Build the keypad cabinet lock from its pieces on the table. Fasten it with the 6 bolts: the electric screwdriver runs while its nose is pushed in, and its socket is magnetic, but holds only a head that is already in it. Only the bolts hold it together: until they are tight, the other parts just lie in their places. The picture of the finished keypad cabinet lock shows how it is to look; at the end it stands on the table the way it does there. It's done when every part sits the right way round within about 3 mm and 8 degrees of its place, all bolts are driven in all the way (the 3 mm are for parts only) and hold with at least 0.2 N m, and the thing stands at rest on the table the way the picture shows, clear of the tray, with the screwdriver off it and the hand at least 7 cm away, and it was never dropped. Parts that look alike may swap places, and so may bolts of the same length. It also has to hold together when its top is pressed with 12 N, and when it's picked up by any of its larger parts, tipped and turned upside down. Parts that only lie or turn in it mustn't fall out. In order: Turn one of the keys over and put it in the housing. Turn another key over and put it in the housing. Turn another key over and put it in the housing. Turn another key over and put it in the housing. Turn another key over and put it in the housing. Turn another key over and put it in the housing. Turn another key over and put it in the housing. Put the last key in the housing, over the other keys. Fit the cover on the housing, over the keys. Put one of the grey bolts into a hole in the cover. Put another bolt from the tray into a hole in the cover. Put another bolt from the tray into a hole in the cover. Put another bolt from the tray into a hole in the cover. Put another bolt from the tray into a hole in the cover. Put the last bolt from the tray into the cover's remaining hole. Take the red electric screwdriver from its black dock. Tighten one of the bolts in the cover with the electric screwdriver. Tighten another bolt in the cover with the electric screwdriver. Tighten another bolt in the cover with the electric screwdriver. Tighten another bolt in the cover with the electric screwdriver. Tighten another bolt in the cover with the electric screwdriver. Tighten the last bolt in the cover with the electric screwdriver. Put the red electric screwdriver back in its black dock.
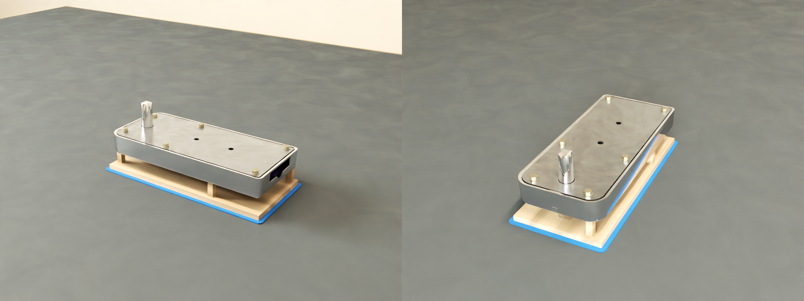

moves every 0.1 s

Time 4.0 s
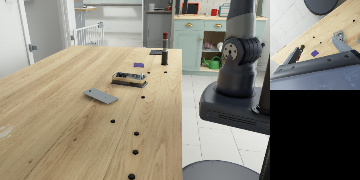C522 R558522560500600500453500412110e597459485

hold
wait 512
R500501501500501500497
R498505502500503500500
R496512505500508500491
R494520508500513500500
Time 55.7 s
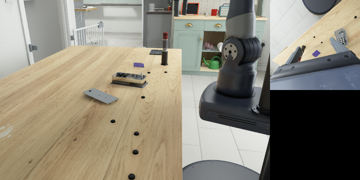C522 R556526561500600500446500416098e596460487

R492529511500518500488
R490538512500523500500
R490544512500526500486
R490546510500527500500
R491546509501527500488
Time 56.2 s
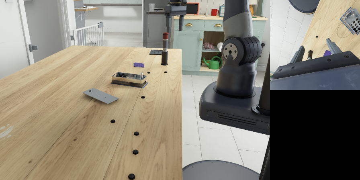C522 R551548567501600499414500449071e591462497

R492546509501527501500
R492547509500527501489
R492547510500527500500
R492548509501527500489
R492546509501526500500
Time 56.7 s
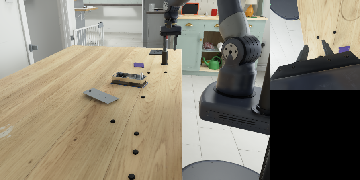C522 R546574572501600500400501497046e582468510

R493545509500526501494
R493544508500525501500
R494540507501521500500
R496532505501515500500
R498523503500510500500
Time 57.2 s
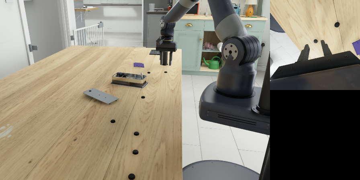C522 R543595576500600500406500534041e574477523

R499514501
R499507501
R500502500501500501500
hold
hold
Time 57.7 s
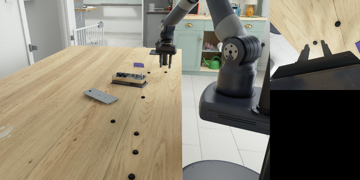C522 R543598577500600500407500536041e573479525

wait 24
R501501500500500500497
R501505500
R501509500500500500497
R501511499
R501510499500500500497
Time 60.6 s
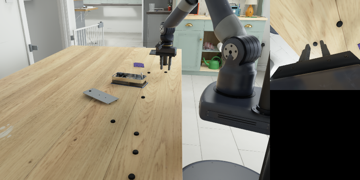C522 R543602577500600500407500536035e572481527

R501508500
R501507500500500500497
R501505500
R501503500
R501502500
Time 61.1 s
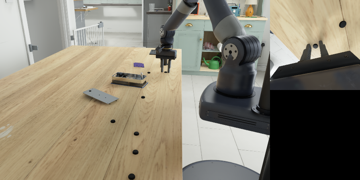C522 R543605577500600500407500536029e571483529

hold
R500501499
R500501499500500500503
hold
R501501500500500500497
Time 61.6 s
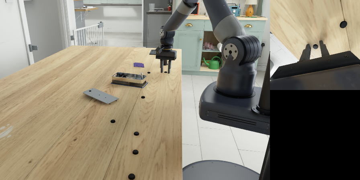C522 R543606577500600500407500536032e571483529

hold
hold
R501500499500500500497
hold
R500500499500500500497
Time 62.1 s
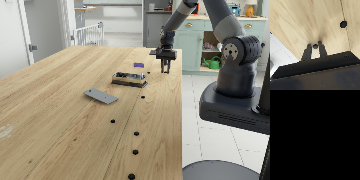C522 R543606577500600500407500536024e571483529

R500500500
R500500500500500500497
hold
R501500499500500500497
hold
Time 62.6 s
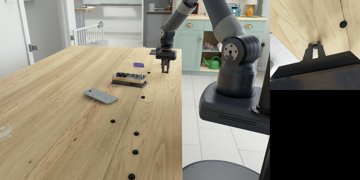C522 R543606577500600500407500536017e571483529

hold
hold
R500500500
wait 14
R500497499
R499493496498500501500
R498487492494500502500
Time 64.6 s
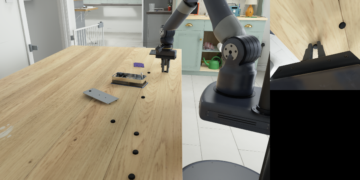C522 R543604576499600498407500536017e571483529

R497483487491500503500
R494482480487500505500
R492484475484500507500
R491488472483500507500
R490492469483500507500
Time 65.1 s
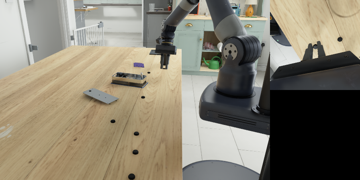C522 R539596563489595472407500536017e574481528

R490496467482500507500
R490498466482500507500
R490498466482500507500
R489498465482500507500
R489498466482500507500
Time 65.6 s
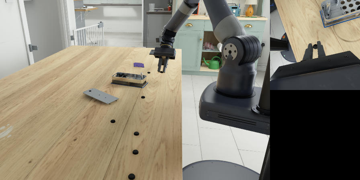C522 R533595545478579442407501536017e572484531

R489499467482500508500
R490501468483500508500
R491505470483499507500
R493509475485499505500
R494511482489500504500
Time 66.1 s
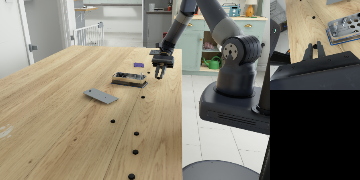C522 R528598530471555422406501535017e568492537

R497512490493501503500
R500511496496500502500
R502508502498500501500
R503505506
R504503507
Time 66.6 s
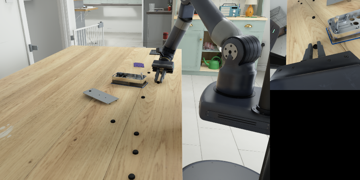C522 R528603530469550419407500536017e566499542

R504502507
R504502508
R504503508
R503503508
R503503508
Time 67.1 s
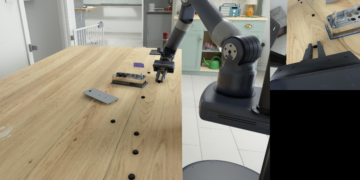C522 R530604534469550419407500536017e567501544

R503502507
R503501505
R502501503
R502501502501500500510
hold
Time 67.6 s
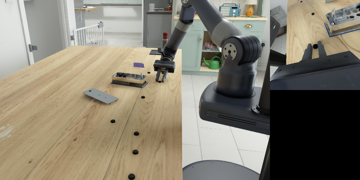C522 R531604536469550419407500536025e568502545

hold
hold
hold
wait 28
R502500500504500498500
R502499500508500497500
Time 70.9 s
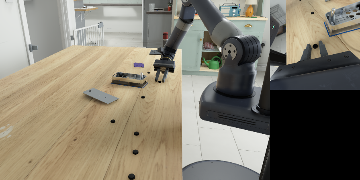C522 R531604536470553421407500536027e568501544

R501498500512500495500
R500498499515500494500
R500499499516500494500
R501500500516500494500
R501500501517500493500
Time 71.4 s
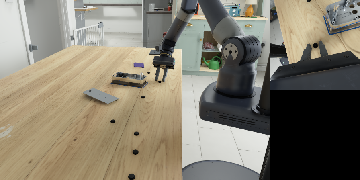C522 R531604536476576439407500536027e568489534

R501500500517500493500
R500500500517500493500
R500501500516500493500
R501501500516500493500
R501501500517500494500
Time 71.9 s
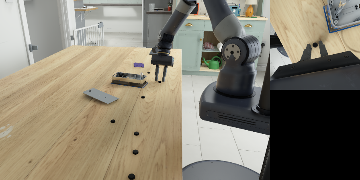C522 R531605537487593466407500536027e567480522

R501500500517500494500
R501500500516500493500
R501500500516500493500
R501500500515500494500
R500500500512500496500
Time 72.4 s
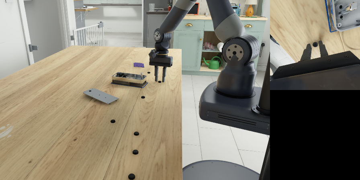C522 R531605537498600494407500536027e565474511

R500500501509500497503
R501501500
R500501500501500499497
R500501500500500500500
R501501500
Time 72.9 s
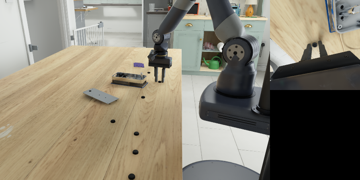C522 R531605537500600500407500536025e564474509

hold
hold
R500500500500500500497
hold
R500500500500500500497
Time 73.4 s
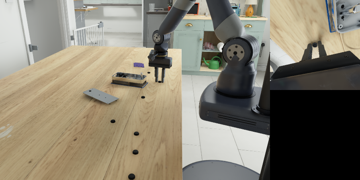C522 R531606537500600500407500536019e564474509

hold
R501500500500500500497
hold
R501499500500500500497
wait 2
R500498499
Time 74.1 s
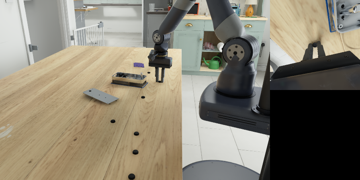C522 R531606537500600500407500536017e564474509

R499495500
R496489500
R491484500
R485478500
R478476501
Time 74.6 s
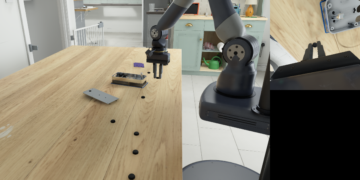C522 R527599537500600500407500537017e566472505

R470477502
R464482502500501500500
R461488502
R458493502
R457497502
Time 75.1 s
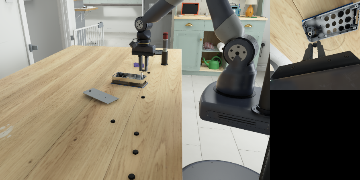C522 R507590538501600500407500537017e559475504

R457500502
R459503501
R462506501
R471508501
R479509502
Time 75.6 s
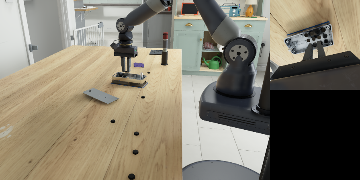C522 R486593538501600500407501537017e547484506

R488507501
R495505500
R499502500500501501500
hold
hold
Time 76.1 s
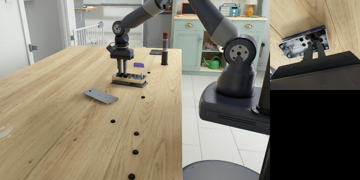C522 R483595539500600500408500538017e544487506

hold
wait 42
R501500500
R501503500
R501504499
R501504499
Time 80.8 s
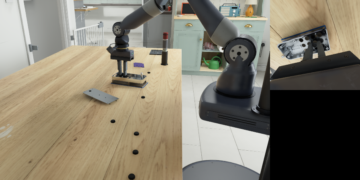C522 R483597538500600500408500538017e543488507

R500504499
R500504500
R500504500
R501503500
R501502499
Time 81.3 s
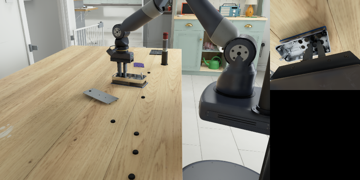C522 R482599538500600500408500538017e542489507

R501501499
hold
R501500500
R501500500
R501500500
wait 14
